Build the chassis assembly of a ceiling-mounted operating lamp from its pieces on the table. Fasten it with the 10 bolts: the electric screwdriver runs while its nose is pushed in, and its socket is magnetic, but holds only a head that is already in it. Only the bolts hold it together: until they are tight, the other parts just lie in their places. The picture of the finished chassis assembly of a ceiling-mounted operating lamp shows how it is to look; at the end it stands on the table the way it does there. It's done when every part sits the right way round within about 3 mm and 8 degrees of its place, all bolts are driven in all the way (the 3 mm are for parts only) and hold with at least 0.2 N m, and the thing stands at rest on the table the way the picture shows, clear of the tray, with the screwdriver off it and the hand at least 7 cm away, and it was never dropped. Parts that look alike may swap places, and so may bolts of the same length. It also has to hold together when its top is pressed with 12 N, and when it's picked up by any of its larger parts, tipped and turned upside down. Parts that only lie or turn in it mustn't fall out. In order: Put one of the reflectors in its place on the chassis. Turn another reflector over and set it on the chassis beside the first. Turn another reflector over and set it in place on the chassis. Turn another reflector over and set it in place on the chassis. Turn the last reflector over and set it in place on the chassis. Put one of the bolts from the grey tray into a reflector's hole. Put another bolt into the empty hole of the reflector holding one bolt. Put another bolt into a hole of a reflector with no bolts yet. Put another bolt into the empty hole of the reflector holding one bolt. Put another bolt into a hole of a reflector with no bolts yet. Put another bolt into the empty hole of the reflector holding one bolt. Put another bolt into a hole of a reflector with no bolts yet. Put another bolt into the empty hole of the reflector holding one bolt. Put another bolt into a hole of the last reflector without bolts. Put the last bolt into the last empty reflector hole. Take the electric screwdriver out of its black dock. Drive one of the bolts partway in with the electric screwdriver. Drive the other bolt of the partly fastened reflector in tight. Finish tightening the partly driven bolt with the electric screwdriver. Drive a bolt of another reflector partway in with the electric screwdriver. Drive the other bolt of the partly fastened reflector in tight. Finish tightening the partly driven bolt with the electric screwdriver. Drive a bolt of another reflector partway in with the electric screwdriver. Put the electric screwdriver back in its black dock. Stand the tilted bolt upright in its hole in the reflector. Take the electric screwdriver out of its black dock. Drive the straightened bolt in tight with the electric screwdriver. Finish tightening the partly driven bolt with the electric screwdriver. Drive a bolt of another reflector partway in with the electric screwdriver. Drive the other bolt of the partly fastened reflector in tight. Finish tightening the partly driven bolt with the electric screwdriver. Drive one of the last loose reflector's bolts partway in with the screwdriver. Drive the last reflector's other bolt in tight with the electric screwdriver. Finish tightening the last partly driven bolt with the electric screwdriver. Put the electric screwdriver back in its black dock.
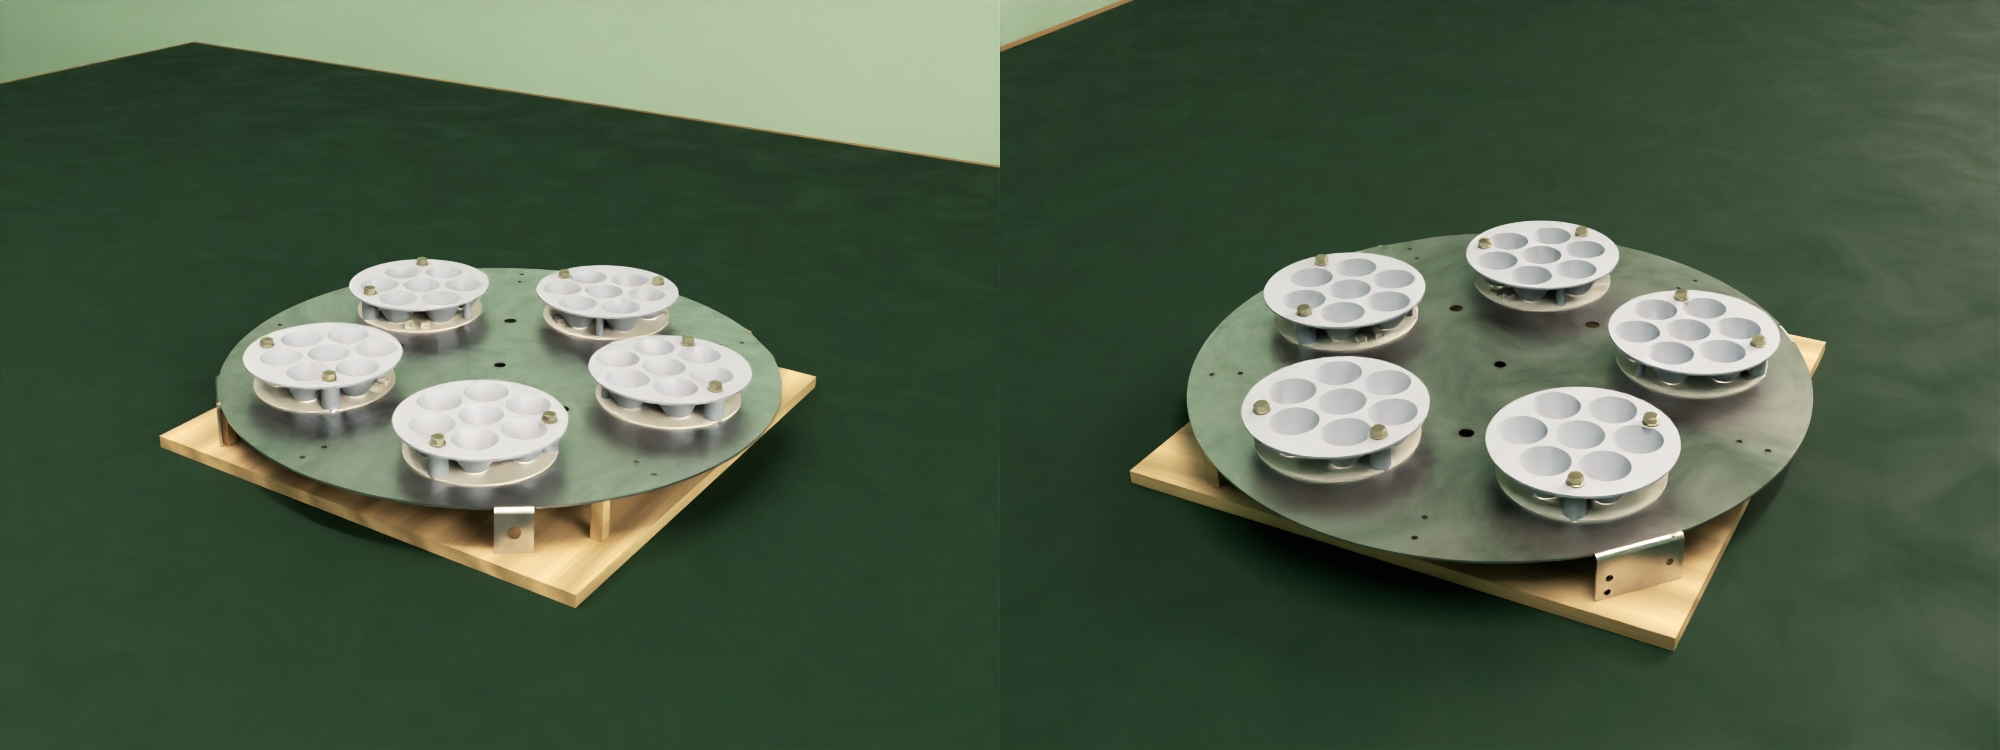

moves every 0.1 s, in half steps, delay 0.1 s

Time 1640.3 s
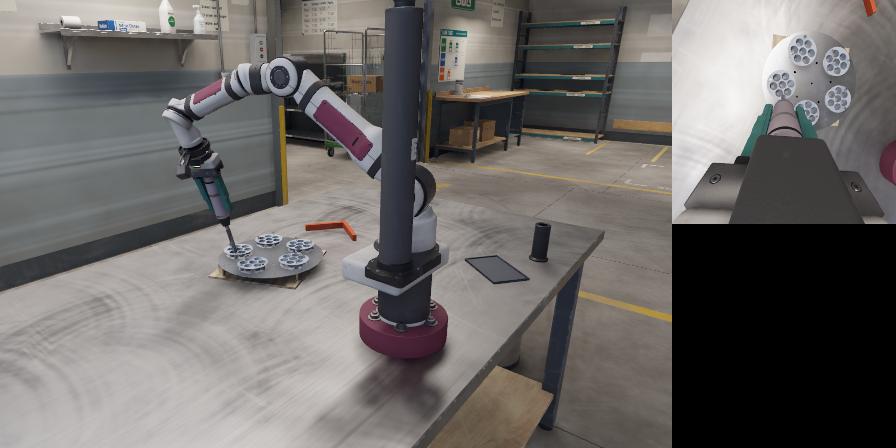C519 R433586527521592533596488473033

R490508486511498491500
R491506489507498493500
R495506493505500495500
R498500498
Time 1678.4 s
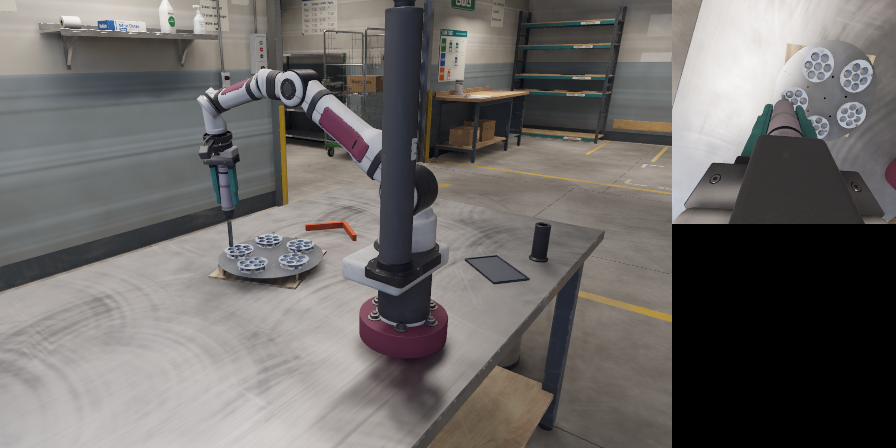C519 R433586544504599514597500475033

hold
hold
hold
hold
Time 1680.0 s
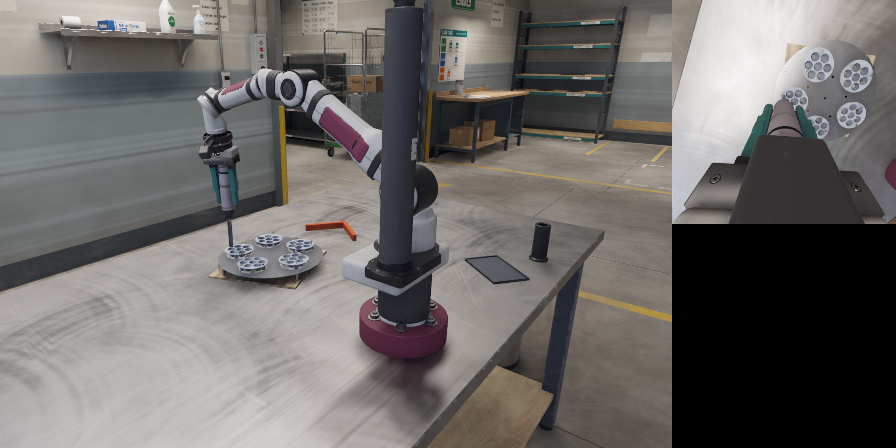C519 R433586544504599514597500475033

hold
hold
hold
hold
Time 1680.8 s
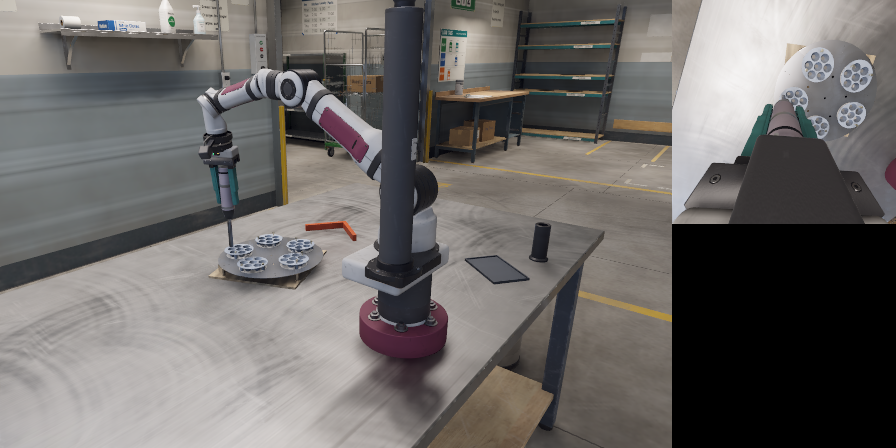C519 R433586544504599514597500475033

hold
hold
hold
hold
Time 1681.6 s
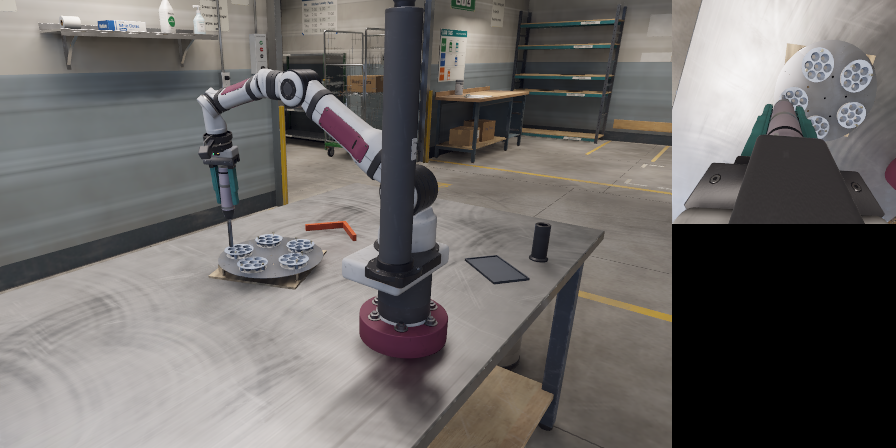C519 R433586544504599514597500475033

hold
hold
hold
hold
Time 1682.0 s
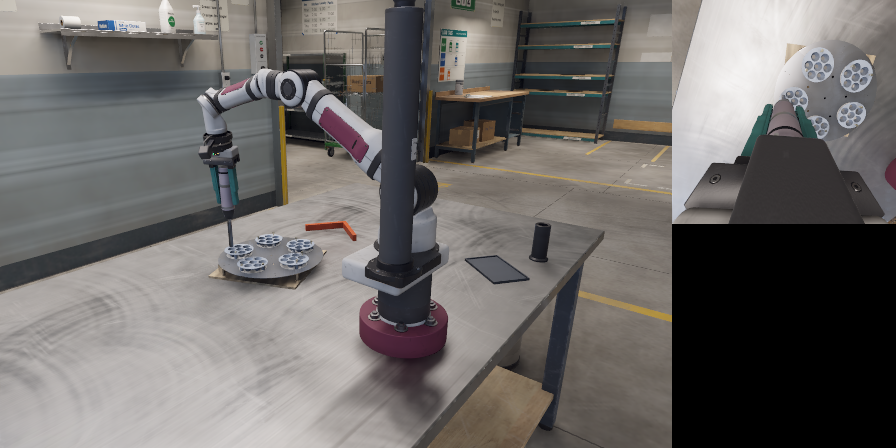C519 R433586544504599514597500475033

hold
hold
hold
hold
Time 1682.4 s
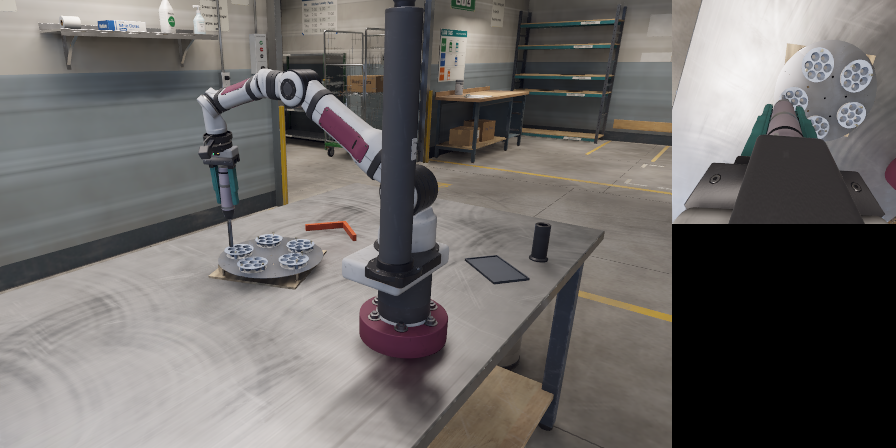C519 R433586544504599514597500475033

hold
hold
hold
hold
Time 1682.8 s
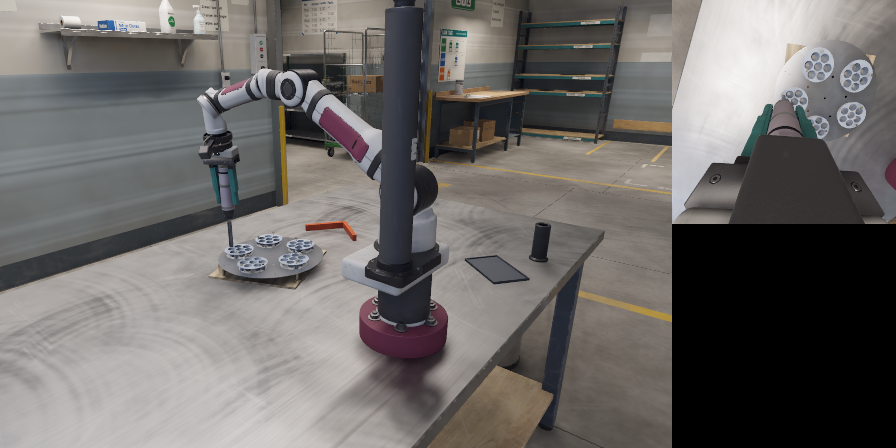C519 R433586544504599514597500475033

hold
hold
hold
hold
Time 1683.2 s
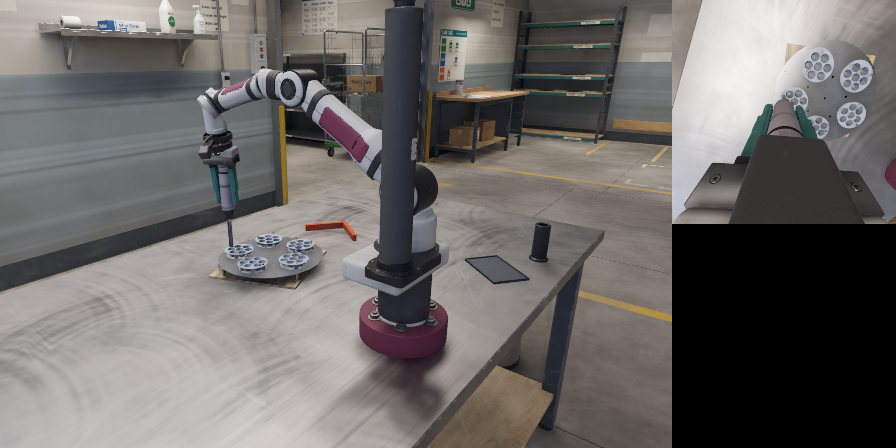C519 R433586544504599514597500475033

hold
R500506500
R497502495502500498500
R493500491505500495500
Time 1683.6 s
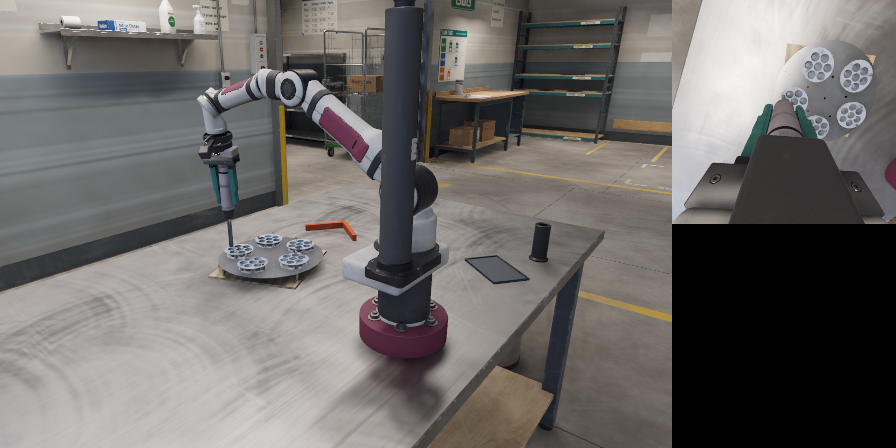C519 R433586544504599514597500475033

R489500488507500493500
R490504486509500493500
R488504484511500491500
R488504484511500491500
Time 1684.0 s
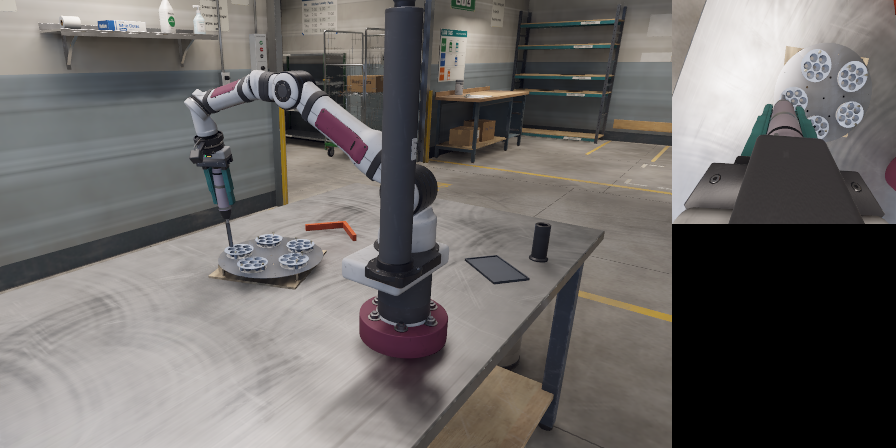C519 R431586542510597522597495474033

R488506484509500491500
R488506486509500491500
R488508486509500491500
R488508484509500491500
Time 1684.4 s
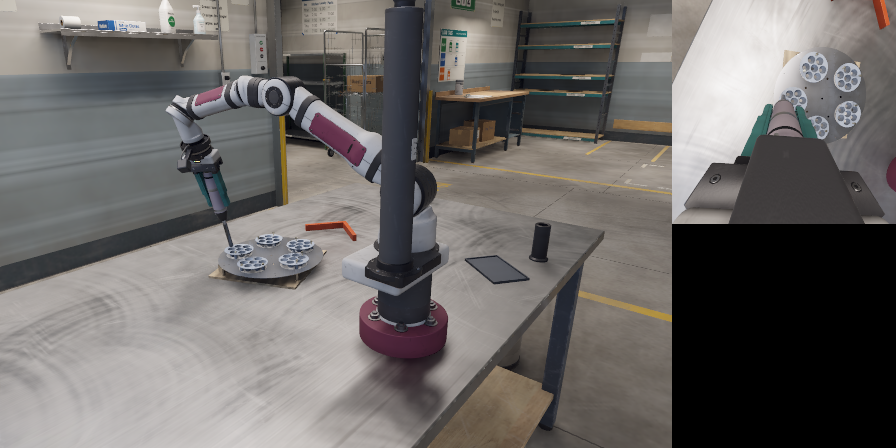C519 R428586539518593531596490474033

R488508484509500491500
R488508486509500491500
R491508489507500493500
R493506493505500495500
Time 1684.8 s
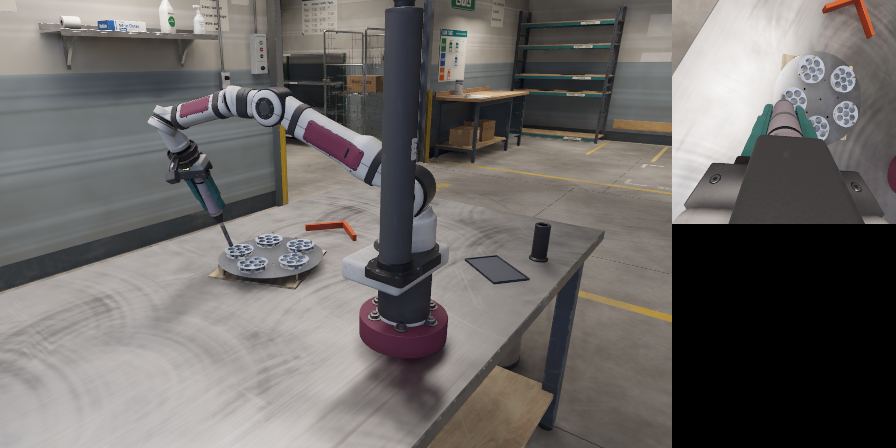C519 R426587536526588540595485472033

R497502495
R500498498
R500492500
R500486500
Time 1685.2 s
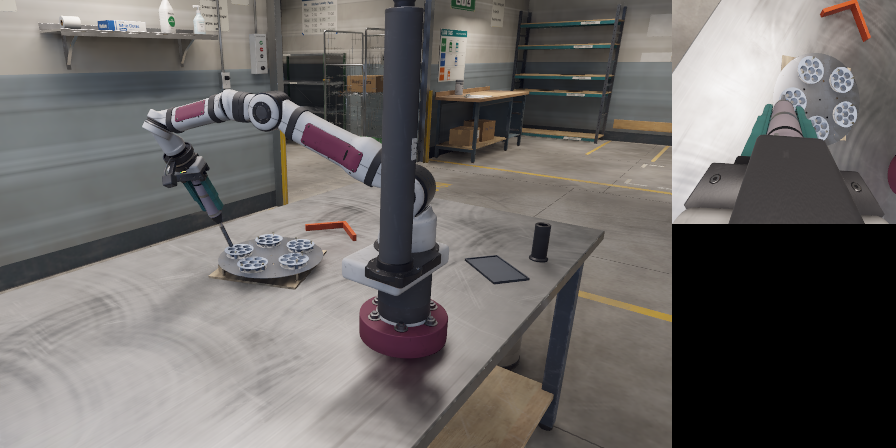C519 R425587535527587541595484472033

R500482500
R502482502498500502500
R510482501493500507500
R520482499488500511500
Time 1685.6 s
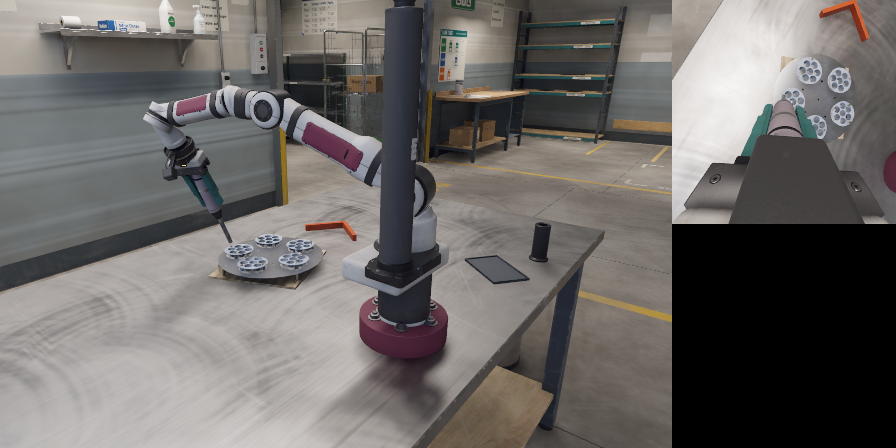C519 R426584536526588539595485473033

R529484496482500516500
R535488493477500517500
R539492493475500519500
R539496495475502519500
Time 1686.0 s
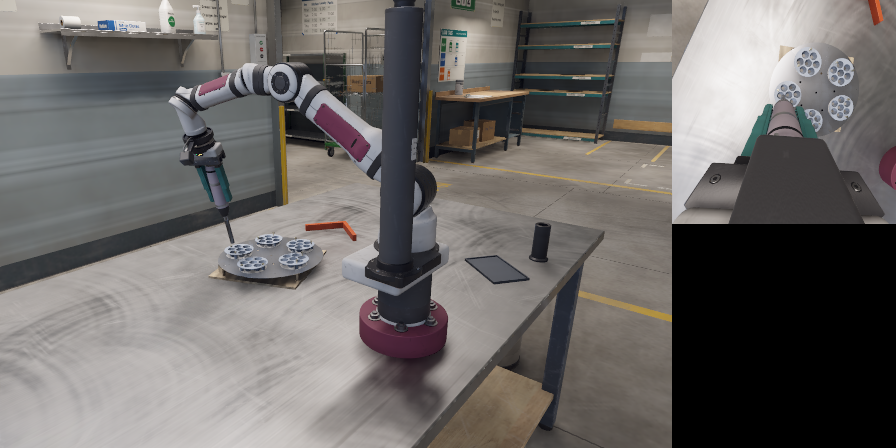C519 R432581535514595527596492474033

R531500496480502515500
R521500497486500510500
R512500498493500505500
hold
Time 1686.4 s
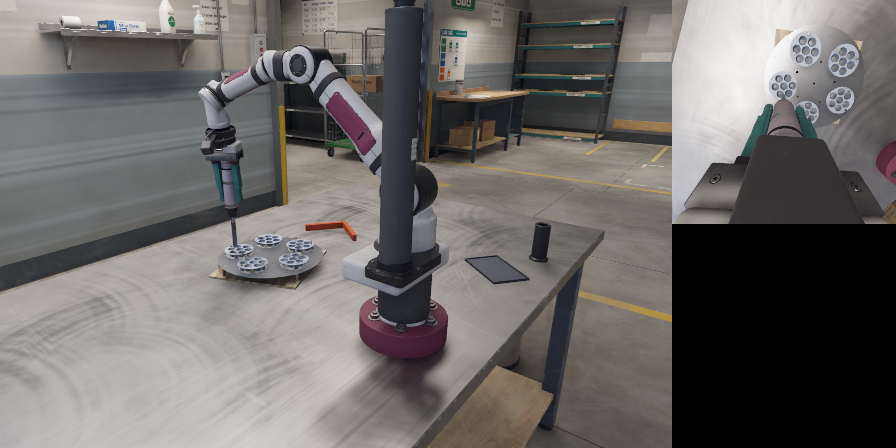C519 R438582534504599514597499475033

hold
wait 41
R498500498
R497504494
R497506492
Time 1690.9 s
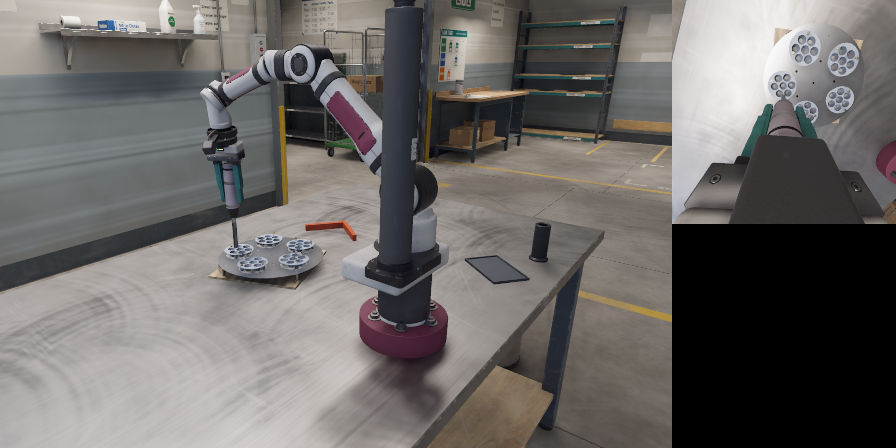C519 R438582534504599513597499474033

R499506496
R500506500
R500506500
R500504500
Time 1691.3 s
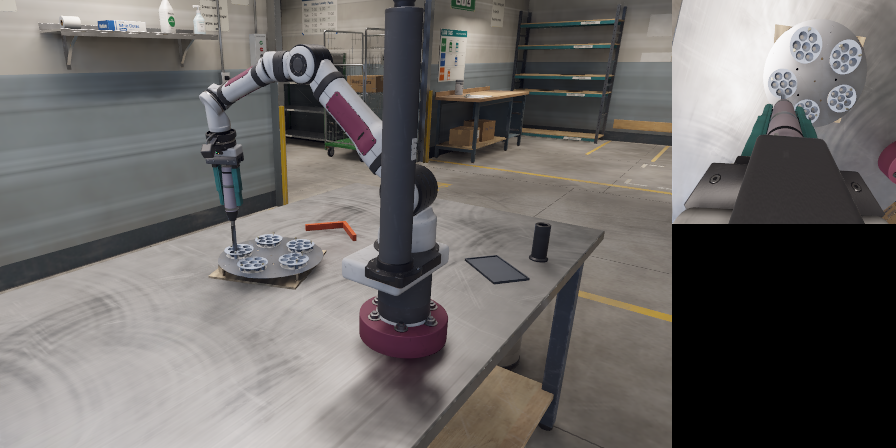C519 R438584533504599513597499474033

hold
hold
hold
hold
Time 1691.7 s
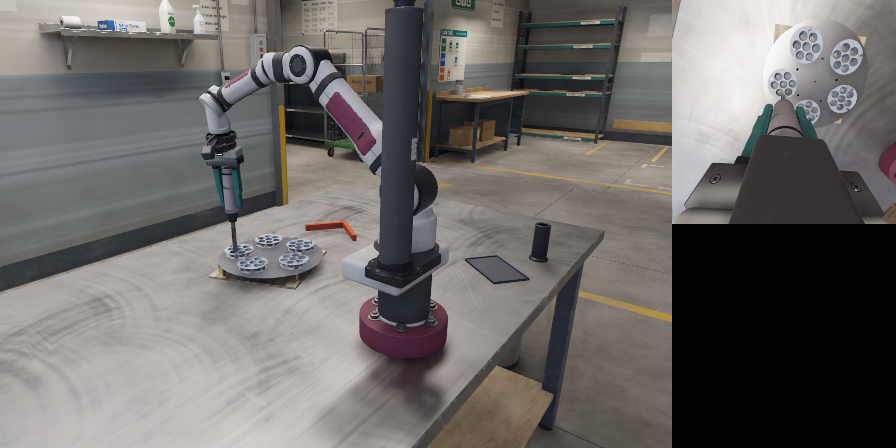C519 R438585533504599513597499474033

hold
hold
hold
hold
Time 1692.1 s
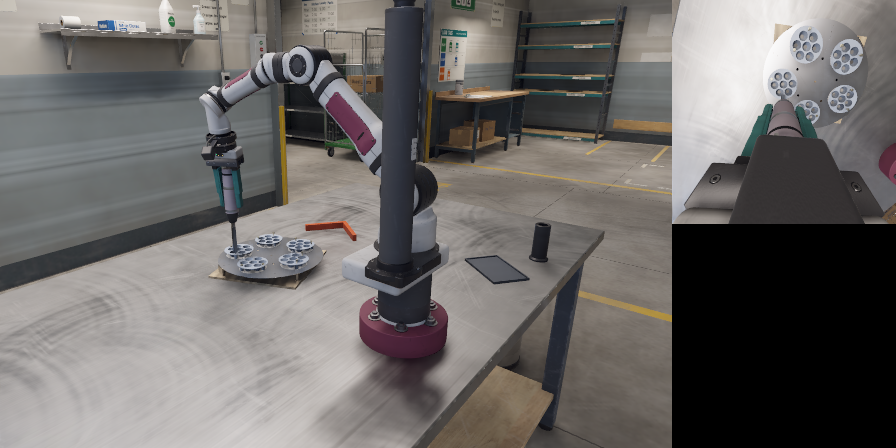C519 R438585533504599513597499474033

hold
hold
hold
hold
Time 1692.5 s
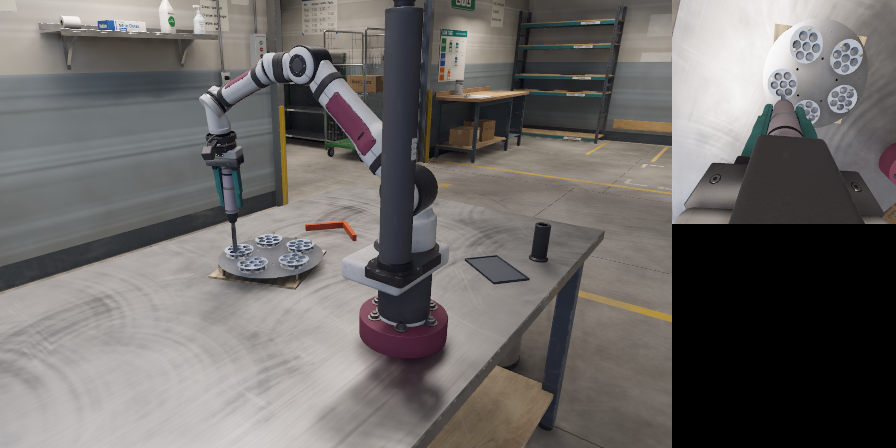C519 R438585533504599513597499474033

hold
hold
hold
hold
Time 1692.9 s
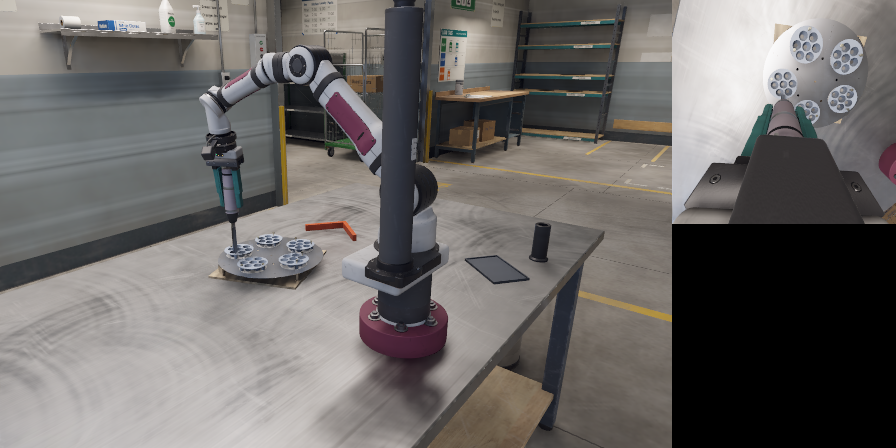C519 R438585533504599513597499474033

hold
hold
hold
hold
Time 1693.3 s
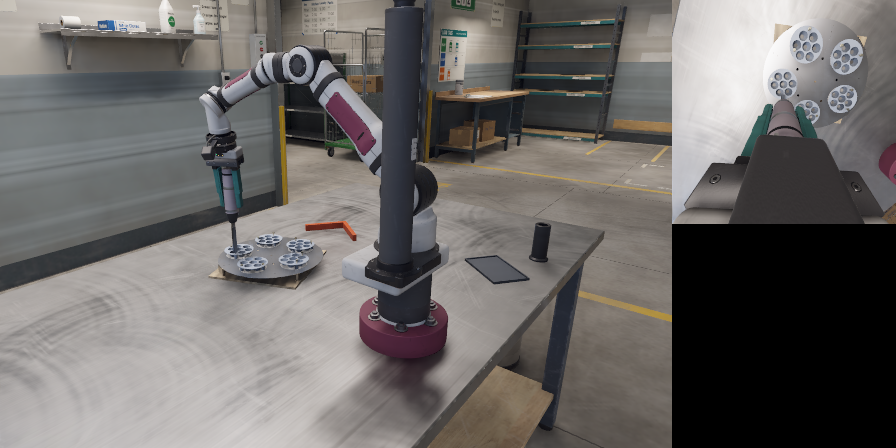C519 R438585533504599513597499474033

hold
hold
hold
hold
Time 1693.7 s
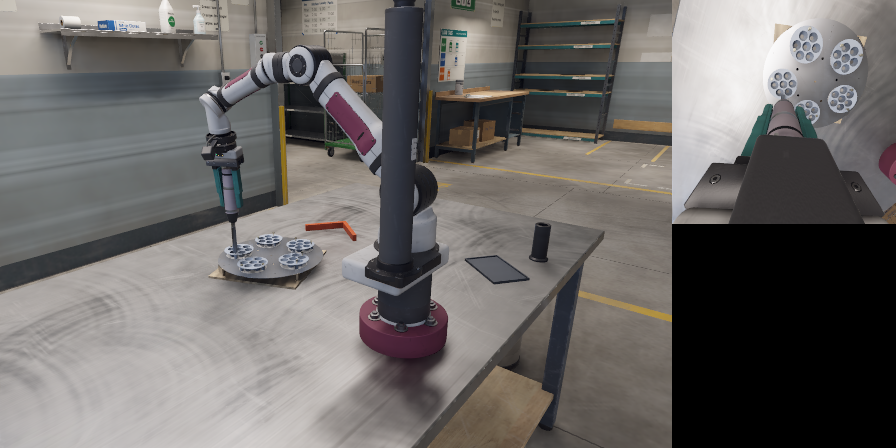C519 R438585533504599513597499474033

hold
hold
hold
hold
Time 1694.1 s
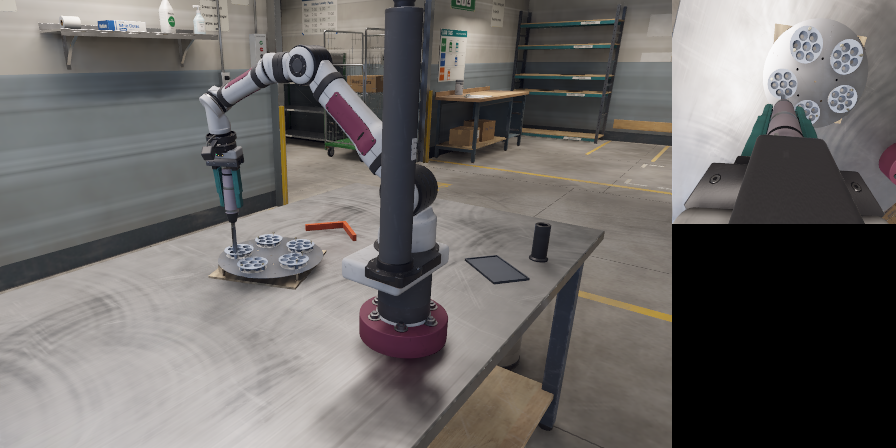C519 R438585533504599513597499474033

hold
hold
hold
hold
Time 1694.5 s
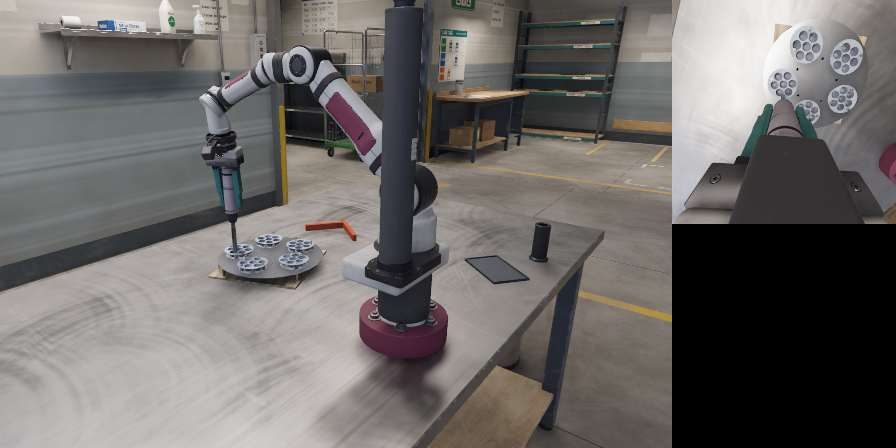C519 R438585533504599513597499474033

hold
hold
hold
hold
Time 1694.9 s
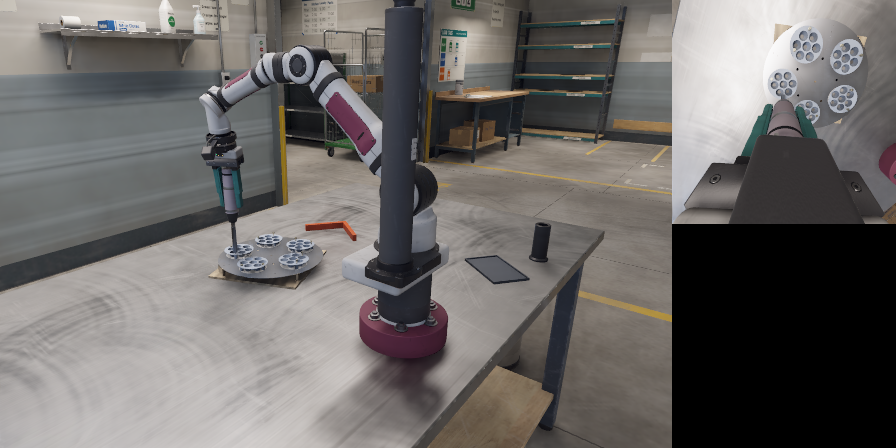C519 R438585533504599513597499474033

R500500500
R500506500
R500508500
R500510500
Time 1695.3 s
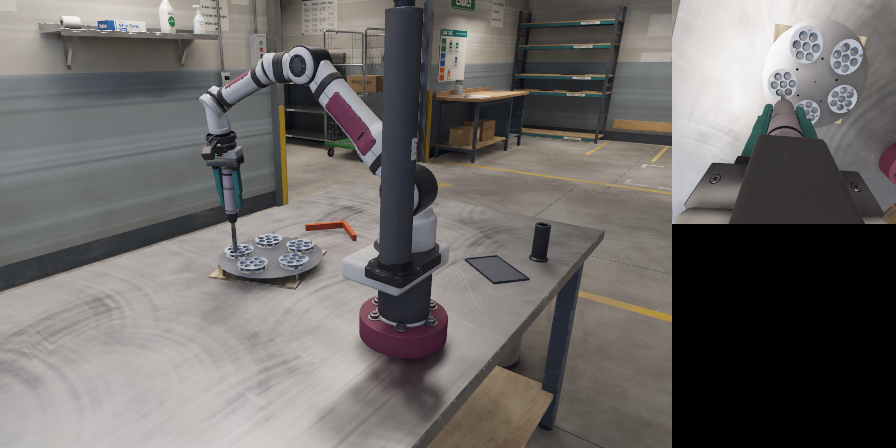C519 R438585533504599513597499474033

hold
R500508500
hold
hold
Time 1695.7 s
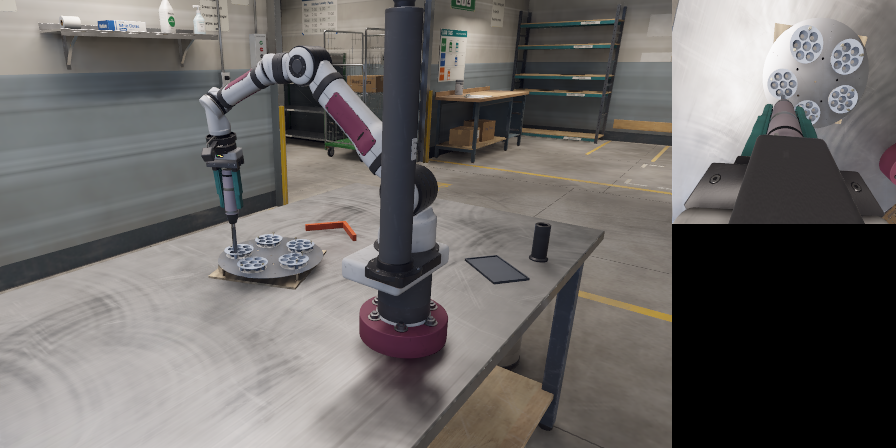C519 R438585533504599513597499474033

hold
R500508500
hold
hold
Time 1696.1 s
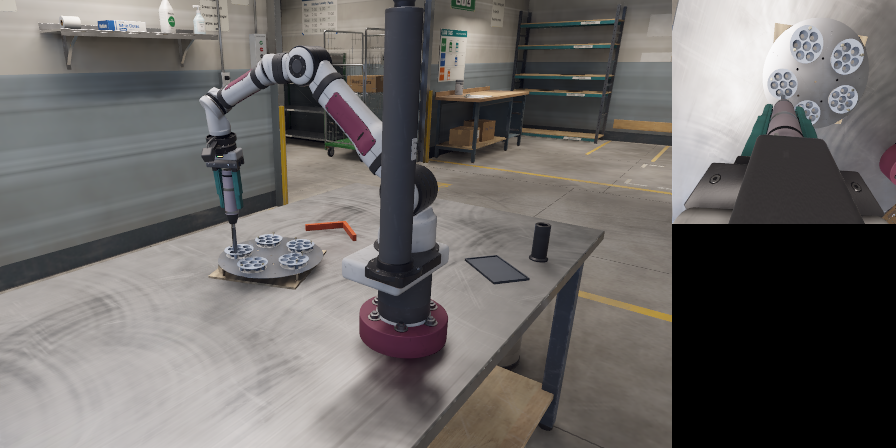C519 R438586533504599513597499474033

hold
hold
R500508500
hold
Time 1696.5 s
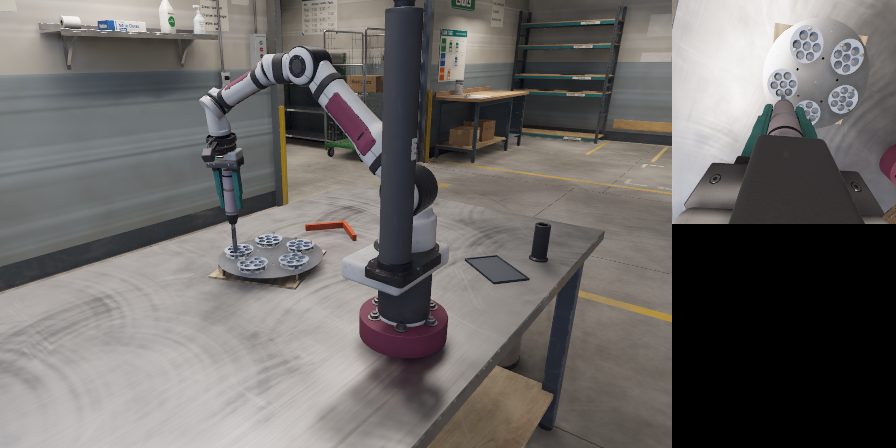C519 R438586533504599513597499474033

hold
hold
hold
hold
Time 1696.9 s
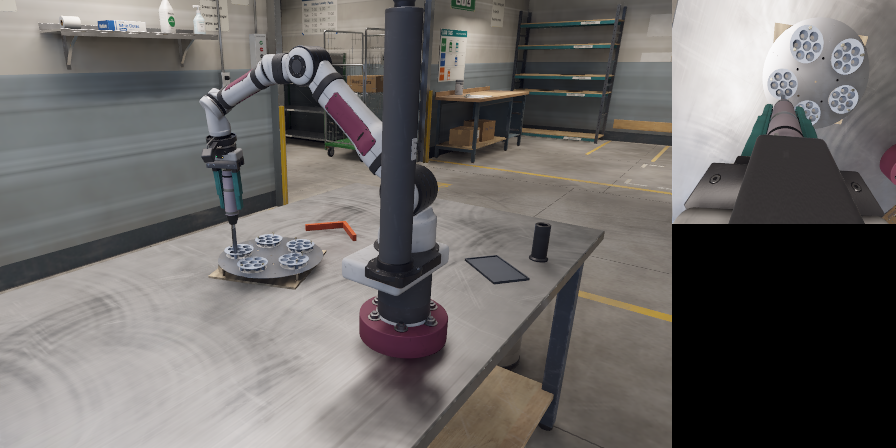C519 R438586533504599513597499474033

R500508500
hold
hold
hold
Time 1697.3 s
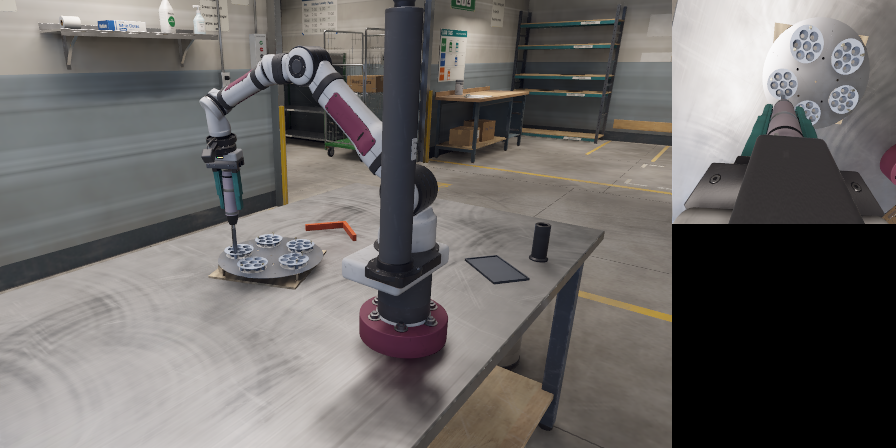C519 R438586533504599513597499474033

hold
hold
hold
hold
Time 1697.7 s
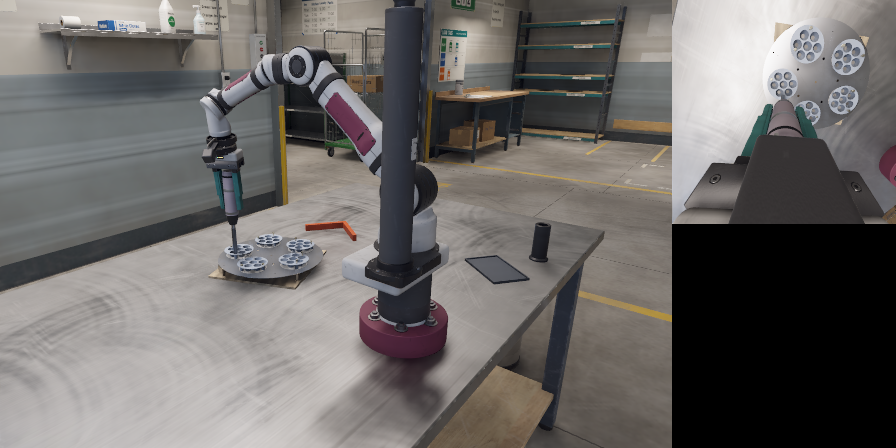C519 R438586533504599513597499475033

hold
hold
hold
hold
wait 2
